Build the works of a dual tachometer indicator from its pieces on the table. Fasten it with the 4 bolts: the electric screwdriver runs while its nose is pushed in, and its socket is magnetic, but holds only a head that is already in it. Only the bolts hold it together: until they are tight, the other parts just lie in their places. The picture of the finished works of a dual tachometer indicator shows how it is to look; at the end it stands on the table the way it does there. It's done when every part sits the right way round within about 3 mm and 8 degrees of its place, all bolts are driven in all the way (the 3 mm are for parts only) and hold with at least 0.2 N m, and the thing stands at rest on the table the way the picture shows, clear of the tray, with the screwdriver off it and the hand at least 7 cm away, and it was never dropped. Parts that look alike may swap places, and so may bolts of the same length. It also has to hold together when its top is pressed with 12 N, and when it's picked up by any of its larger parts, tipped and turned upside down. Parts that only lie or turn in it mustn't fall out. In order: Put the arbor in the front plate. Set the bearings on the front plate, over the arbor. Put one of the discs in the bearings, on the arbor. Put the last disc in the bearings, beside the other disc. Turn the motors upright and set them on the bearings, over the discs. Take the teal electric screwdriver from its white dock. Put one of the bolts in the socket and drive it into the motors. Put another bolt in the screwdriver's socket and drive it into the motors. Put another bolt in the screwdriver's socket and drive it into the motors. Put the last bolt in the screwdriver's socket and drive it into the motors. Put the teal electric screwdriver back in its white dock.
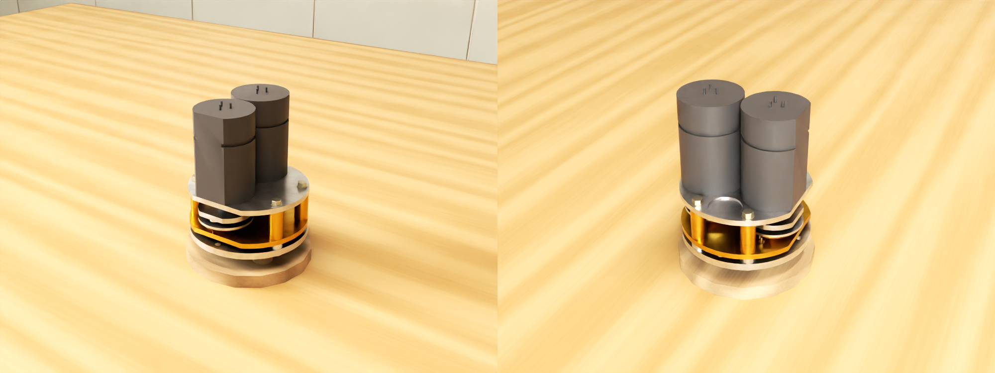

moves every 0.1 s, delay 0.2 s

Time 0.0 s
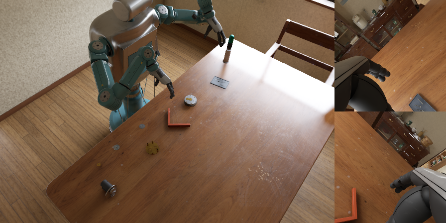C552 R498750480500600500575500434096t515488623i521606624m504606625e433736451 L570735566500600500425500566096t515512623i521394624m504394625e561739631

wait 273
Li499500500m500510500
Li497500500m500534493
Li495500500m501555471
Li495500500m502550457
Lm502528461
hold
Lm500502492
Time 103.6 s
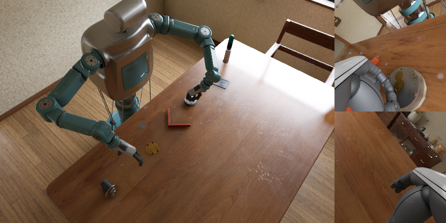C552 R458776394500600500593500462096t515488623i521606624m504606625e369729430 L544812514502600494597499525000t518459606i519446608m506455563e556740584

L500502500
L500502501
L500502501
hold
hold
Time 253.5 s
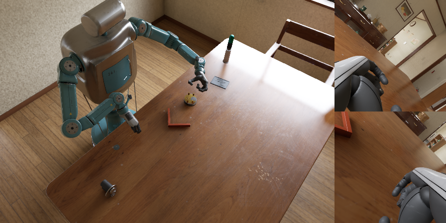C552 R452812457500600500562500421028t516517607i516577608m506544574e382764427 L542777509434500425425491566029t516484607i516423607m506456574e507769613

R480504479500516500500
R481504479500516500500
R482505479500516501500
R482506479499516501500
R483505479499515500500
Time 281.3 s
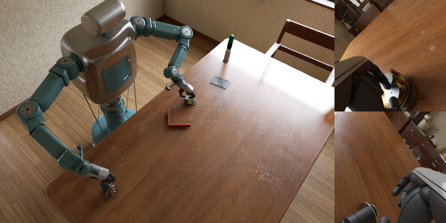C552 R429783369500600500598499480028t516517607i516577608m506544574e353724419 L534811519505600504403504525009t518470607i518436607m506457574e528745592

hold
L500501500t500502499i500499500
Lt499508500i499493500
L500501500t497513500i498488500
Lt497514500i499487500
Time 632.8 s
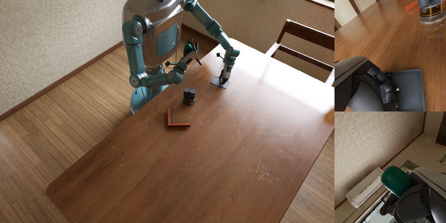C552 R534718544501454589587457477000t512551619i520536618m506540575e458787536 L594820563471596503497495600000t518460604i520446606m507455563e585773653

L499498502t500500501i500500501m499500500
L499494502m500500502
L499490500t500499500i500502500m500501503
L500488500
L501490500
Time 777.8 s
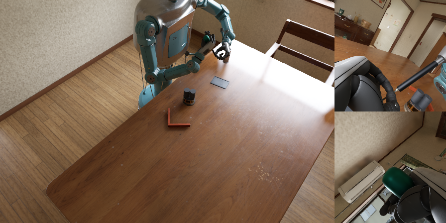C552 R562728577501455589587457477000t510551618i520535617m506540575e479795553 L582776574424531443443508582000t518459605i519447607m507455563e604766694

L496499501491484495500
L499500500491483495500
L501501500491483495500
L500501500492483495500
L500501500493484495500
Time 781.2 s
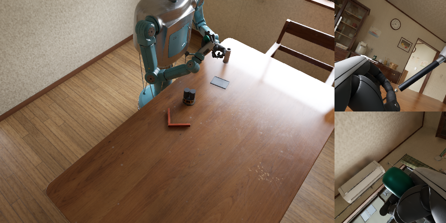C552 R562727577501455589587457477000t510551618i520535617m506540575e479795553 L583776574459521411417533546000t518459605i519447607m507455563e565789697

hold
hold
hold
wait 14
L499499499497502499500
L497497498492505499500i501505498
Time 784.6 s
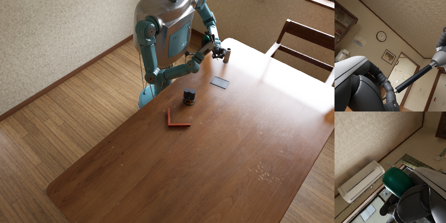C552 R562727577501455590587457477000t510551618i520535617m506540575e479795553 L581775572449504414424546547000t517459606i519447607m507455563e583783695

L499499502510494502500
L499499502510494501500
L498499503510494501500
L499499503510498502500t502494497
L500499501510507503500
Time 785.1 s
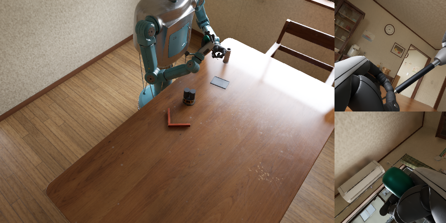C552 R562727577501456590587457477000t510551618i520535617m506540575e479795553 L581775573457517411419536547000t517459605i519447607m507455563e566789695

L501498500509514504500
L501498499508516505500
L500499499508517506500
L500499499509517505500
Rt509520490 L502499500509517505500
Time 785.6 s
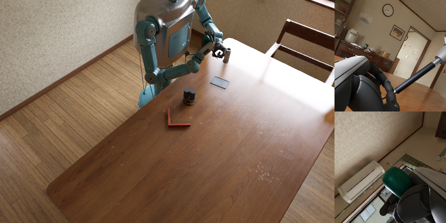C552 R562727577501455589587457477000t510551618i520535617m506540575e479795553 L581775573441527424427522564000t517459606i519447607m507455563e587779696

L503500500509516505500
L504500499509516505500
Rt509520489 L501499499509516505500
L500498499509517506500
L500499499509517506500
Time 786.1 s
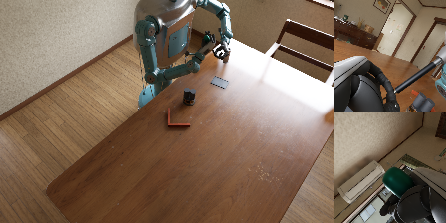C552 R562728577501455589587457477000t510551619i520535617m506540575e479795553 L581775574419531450448504585000t518459606i519447607m507455563e607764691

L501499499508517505500
L501499499508517505500
L501500498508516505500
L500500498509516505500
L500500499509517505500
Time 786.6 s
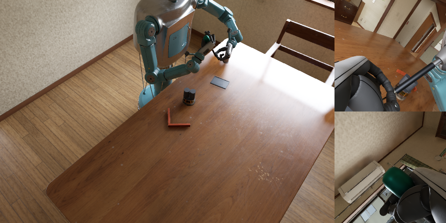C552 R562727577501455589587457477000t510552618i520535617m506540575e479795553 L580775575406527481476486596000t518459606i519447607m507455563e610765678

L500500499509517505500
L500500499507514504500
L501501500
hold
hold
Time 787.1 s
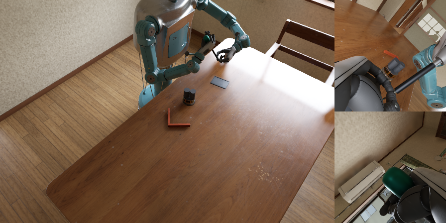C552 R562727577501455589587457477000t510552618i520535617m506540575e479795553 L580774575403520510504472596000t518459606i519447607m507455563e612764664

hold
hold
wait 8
L500501500
hold
hold
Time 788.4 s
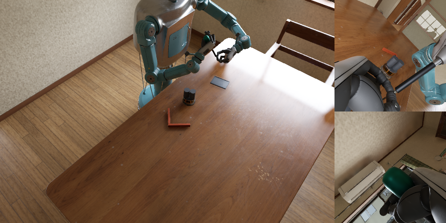C552 R562727577501455589587457477000t510552618i520535617m506540575e479795553 L581775575403520510504472596000t518459606i519447607m507455563e612764664

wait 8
L501502500
L502504501
L502504501t502494497
L502503501e501498501
hold
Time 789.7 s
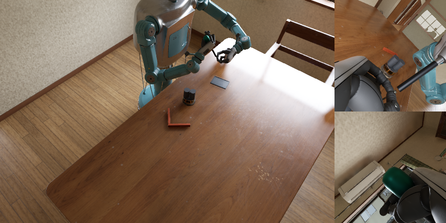C552 R562727577501455589587457477000t510552618i520535617m506540575e479795553 L581776576403520510504472596000t518459606i519447607m507455563e612764664

hold
hold
hold
hold
hold
hold
hold
Lt501494496
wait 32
L500501501i500504498
L502503502t500495497i500503499
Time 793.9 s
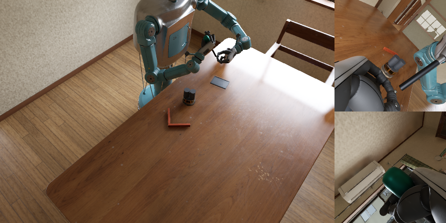C552 R562727577501455589587457477000t510552618i520535617m506540575e479795553 L582776576403520510504472596000t519459606i519447607m507455563e612764664

L503505502t500496497
L504507503i500502499
L503506502
Lm500500501
L500501500t500497498
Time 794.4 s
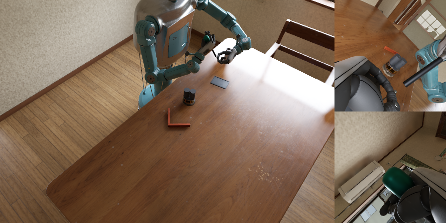C552 R562727577501455589587457477000t510552618i520535617m506540575e479795553 L583779577403520510504472596000t518459606i519447607m507455563e612764665

Lm500500502
Li500502500
hold
hold
Lm500500501
hold
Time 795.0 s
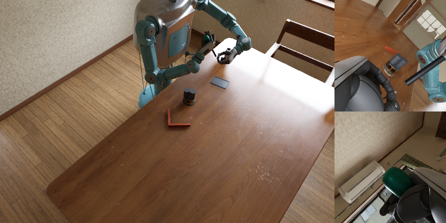C552 R562727577501455589587457477000t510552618i520535617m506540575e479795553 L583779577403520510504472596000t518459606i519447608m507456565e612765665

hold
R497498497 Lt501498499i501502498
R493497493
R487495486
R481493480 L500501500499501499500
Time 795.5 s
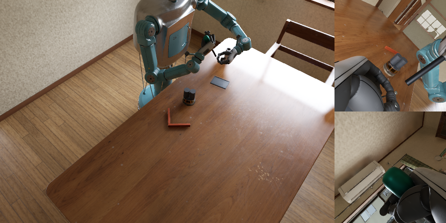C552 R561727576501455589587457477000t510552618i520535617m506540575e478794553 L583779577403520510504472596000t518459605i519446608m507456566e612765665

R476490473 L501505497498502496500
R473488469e480494481 L502509495497502492500
R471488466 L504514492496504486500
R469488466 L506518490494505482500
R469487466 L506521488493506479500
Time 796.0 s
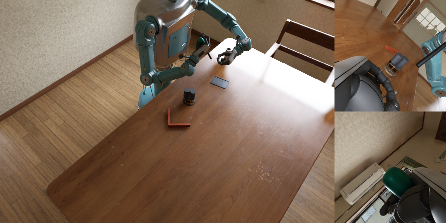C552 R550723563502455589587457477000t510552618i520535617m506540575e469792545 L584782576405528512505475597000t518459605i519446608m507456566e612764662

R469486467 L506523488492506477500
R472487471e491497495 L506522488492507476500
R476490474 L506523489492507477500
R483493480 L506523489492507477500i500503498
R488495486e500500498 L506524489491506477500
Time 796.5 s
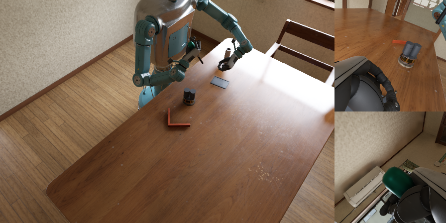C552 R535717546502455589587457477000t510552618i520535617m506540575e462789540 L588795570425564516508485598000t518459605i519446608m507456566e612762655

R494497493 L507524489491506477500
R498498498 L507524490492506477500e501498496
L505523490493506480500
L503522492494505484500t500498499
L502521495496503489500
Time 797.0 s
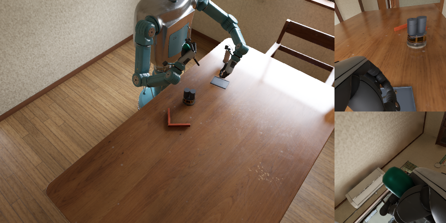C552 R530715541501455589587457477000t510552618i520535617m506540575e461789539 L593808564458590512516494599000t518459605i519446608m507456566e612762653

L501519498498501493500
L501515499
L500511500
L499507500
L499504500
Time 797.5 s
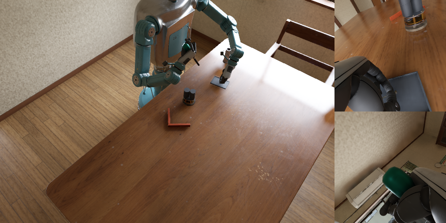C552 R530715541501455589587457477000t510552618i520535617m506540575e461789539 L594818562472596509519497598000t518459606i519446608m507456566e610765652

hold
hold
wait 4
Lt500499500i500501500
Lt500501500i500499500
hold
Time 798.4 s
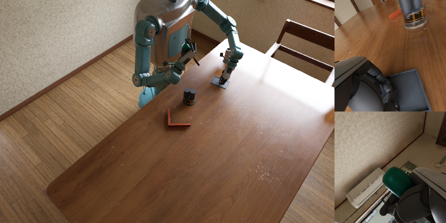C552 R530715541501455589587457477000t510552618i520535617m506540575e461789539 L594819562472595509519497598000t518459606i519447607m507456566e610765652

Lt500502500i500498500
Lt500504500i499495500m500500502
Lt500504500m500502504
Lt500504500m500501504
Lm500501504
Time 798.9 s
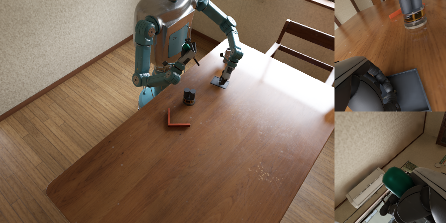C552 R530715541501455589587457477000t510552618i520535617m506540575e461789539 L594819562472595509519496598000t518462606i519443607m507456567e610765652

L500499500m500501503
L501496500t500501501m500500502
L503493499m499500502
L506491499
L511490498m500499502
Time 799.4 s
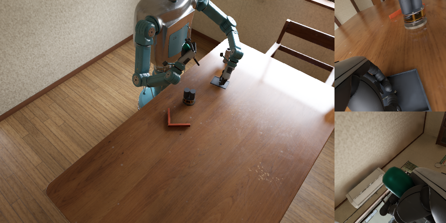C552 R530715541501455589587457477000t510552618i520535617m506540575e461789539 L594818562472595509519497598001t518465606i518441607m507458572e610765652

L516490497
L518491496
L517493497
L514495497
L510497498
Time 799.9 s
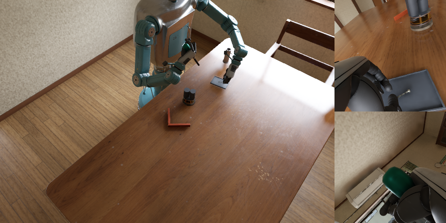C552 R530715541501455589587457477000t510552618i520535617m506540575e461789539 L601814560471595509519497598002t518466607i518441607m507457574e612762650

L505498499
L502500500
L501500500
hold
hold
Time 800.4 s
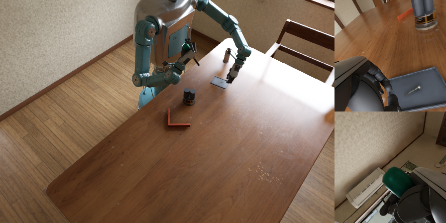C552 R530715541501455589587457477000t510552618i520535617m506540575e461789539 L605813559472595509519497598002t518466607i518441607m507457574e612761648

hold
hold
L500500500
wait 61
Rt510519490
hold
hold
hold
hold
hold
hold
L499500500
L495502501500501500500
L490505502500502499500
L484508503501503499500
L480510504501504499500
L482511504501503500500
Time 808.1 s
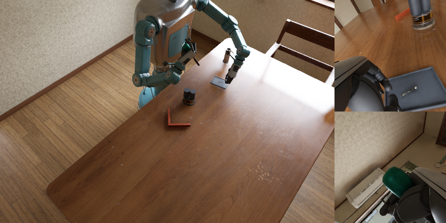C552 R530715541501455589587457477000t510552618i520535617m506540575e461789539 L601814560473596510521496598002t518466607i518441607m507457574e611762649

L486511503501502500500
L493509501
L497506500
L500503500
L500501500
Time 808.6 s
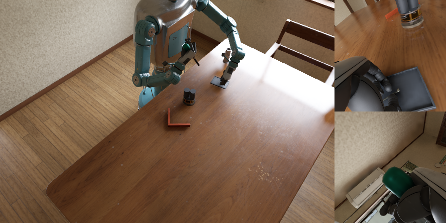C552 R530715541501455589587457477000t510552618i520535617m506540575e461789539 L595819561474596512525494597002t518466607i518441607m507457574e610765649

Li500500501
hold
L500501500
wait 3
L499503500
L499505501i499499501
L499505501i499498501
hold
Lt499500500i499497502
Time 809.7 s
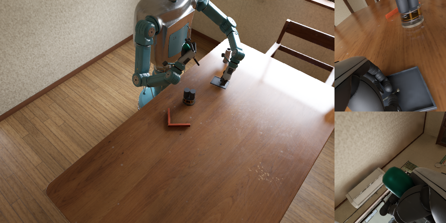C552 R530715541501455589587457477000t510552618i520535617m506540575e461789539 L595820561473596511524495597001t518465606i518442607m507456574e610765649

Lt499498500i499500502
Lt500498499i500501500
Lt501495498i501504499m500500497
Lt501492496i501507497
L500504502m500500497
Lt500495498m500500497
Lt500495498i501505499m500500497
L500504502m500500497
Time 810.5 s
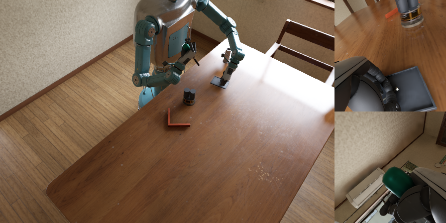C552 R530715541501455589587457477000t510552618i520535617m506540575e461789539 L595820561473596512525495597000t518460604i519446605m507456571e609765649

Lt500494497i501505498m500500497
L500505502i501506498m500500497
Lm500500497
Lm500500497
Lm500499498
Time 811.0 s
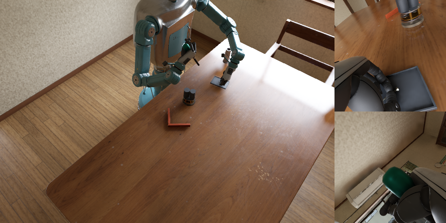C552 R530715541501455589587457477000t510552618i520535617m506540575e461789539 L595820561473596511524495597000t518460605i520446606m507456566e609765649

Lm500499498
hold
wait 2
Le484520500
hold
L499504502t500495498i500504498
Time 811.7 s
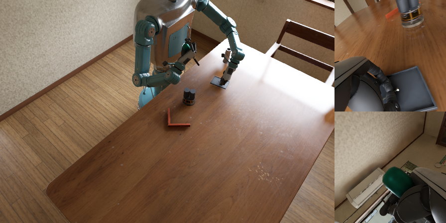C552 R530715541501455589587457477000t510552618i520535617m506540575e461789539 L595820561474596511525495597000t518460605i520447606m507455563e607768649

L499502502t500497499i500503499
L499499502i500502499
L500495502t500498499
L500491501i500501499
L499489500t500499500
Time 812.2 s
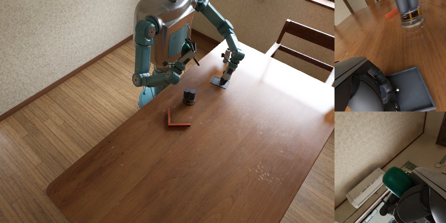C552 R530715541501455589587457477000t510552618i520535617m506540575e461789539 L595820561473596512525495597000t518460605i519447606m507455563e606770649

L499491499m500500501
L501493499i500502500
Rt509520489 L501496500m500500502
L500498500
Lt500498499
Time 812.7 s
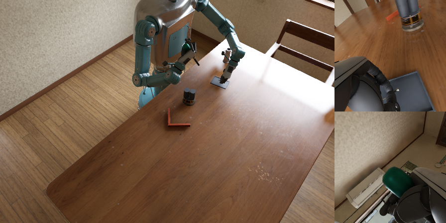C552 R530715541501455589587457477000t510552618i520535617m506540575e461789539 L595815561474596512524494597000t518460605i519447607m507455563e607768649

Lm500500501
hold
hold
L499499501499500501500
L497497501499498503500m500500501
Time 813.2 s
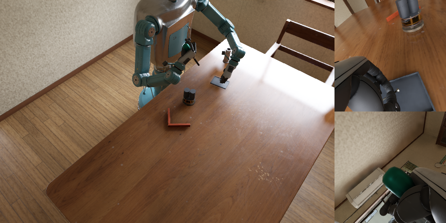C552 R530715541501455589587457477000t510552618i520535617m506540575e461789539 L595815561473596512525494597000t518460606i519447607m507455565e607768649

L494494502498495507500
L490491503497491511500
R501500501 L486488506495488515500
R504501504 L484484507494485519500
R508502508 L485481509494483522500
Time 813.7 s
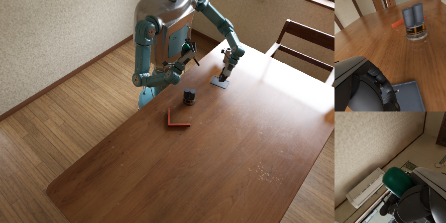C552 R530715541501455589587457477000t510552618i520535617m506540575e462789539 L590811562459591504513502599000t518460606i519447607m507455566e606771655

R513505515 L488479510494483522500t501498500
R519507522 L491478512494483522500
R525510529500500500500 L495476514494482522500
R528511534 L499474517494482523500t500498499i500502498
R530511536500500500500 L501471519495483523500
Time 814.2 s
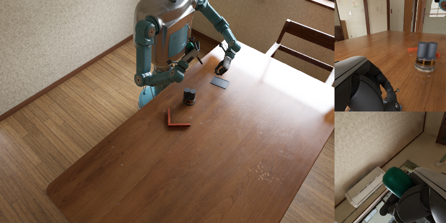C552 R537718548501455589587456477000t510552618i520535617m506540575e464791542 L583801566432571480483511598000t518460606i519447607m507455566e602776668

R529510536 L501471520495483522500
R529511536500500499500e516504514 L502473519496485519500
R529511534e513502507 L502477517496488516500
R527510529500500500500 L502483513497492512500
R522509523e511500501 L501490508498495507500
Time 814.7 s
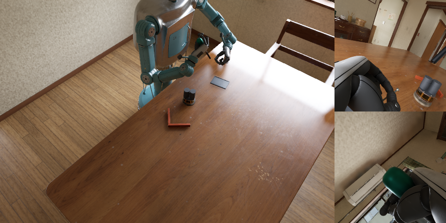C552 R554724569499453588587456477000t510552618i520535617m506540575e475795552 L584784575422538451450507586000t518459606i519447607m507455566e595776690

R516506517 L500495504
R509504510e503498495 L499498501500500501500
R504501505499500500500 L499500500
R501500501
hold
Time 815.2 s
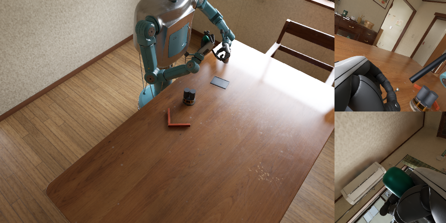C552 R561727576499453588587456477000t510552618i520535617m506540575e479794553 L584781577421532447446505584000t518459606i519447607m507455566e594775694

hold
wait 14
Li501503499
hold
L500500500501502501500
L500499499502505503500
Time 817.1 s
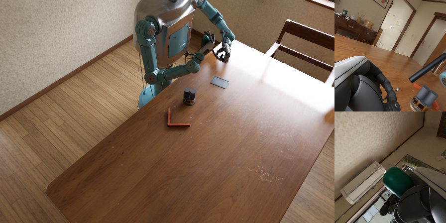C552 R561727576499453588587456477000t510552618i520535617m506540575e479794552 L584781577421532447446505584000t518460606i519447607m507455566e594776694

L500499498503509505500
L500499498505513506500
L499498498506516508500
L499497498506517508500
L499498498506517508500
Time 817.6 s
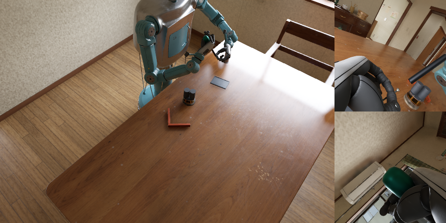C552 R561727576499453588587456477000t510552618i520535617m506540575e479794552 L583780577412529462459496591000t518460606i520447607m507455566e598776686

L499498498506517508500
L499498497506517508500
L498497497506517508500
L498498498505515507500
Ri503489492 L499499498504511505500
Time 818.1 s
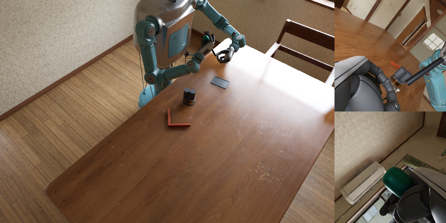C552 R561727576499453588587456477000t510552618i520535617m506540575e479794552 L582779577402517493490482598000t518460606i520447607m507455566e603775670

L499499499503507503500
hold
Rt510520489i502490493
Ri502490494
hold
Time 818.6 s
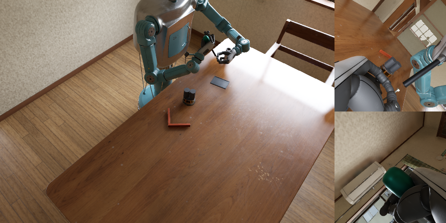C552 R561727576499453588587456477000t510552618i520535616m506540575e479794552 L582778577401510508506476597000t518460606i520447607m507455566e604774664

Ri502489493
hold
Ri503488492
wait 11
L499498499497500504500t501496498i500505497
L497496497494499510500t501494497i501506496m500500498
L496495497494499510500
L497495498m500500498
L498497499m500500498
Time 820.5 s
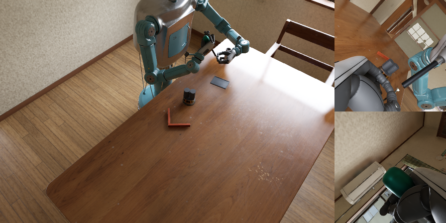C552 R561727576499453588587456477000t510552618i520535617m506540575e479794552 L581777577400502507506482598000t518460606i520447607m507455565e601777663

L498498500
hold
L499500499
L499500499
L498501499
